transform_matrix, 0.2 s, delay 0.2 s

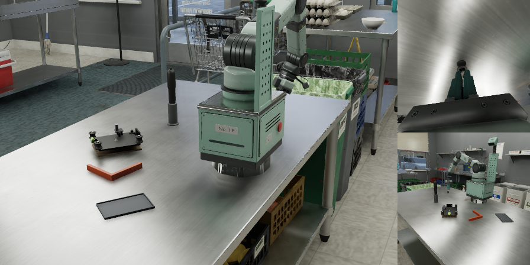R 70 -505 59, 31 31 -90, -64 77 4, 8. Camera -629 1469 713, 44 -83 -35, -88 -47 -2
matrix: -0.702 -0.640 0.314 0.070 -0.563 0.768 0.306 -0.505 -0.436 0.038 -0.899 0.059; gripper: 0.008

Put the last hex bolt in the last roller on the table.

matrix: -0.702 -0.640 0.314 0.073 -0.563 0.768 0.306 -0.505 -0.436 0.038 -0.899 0.050; gripper: 0.005
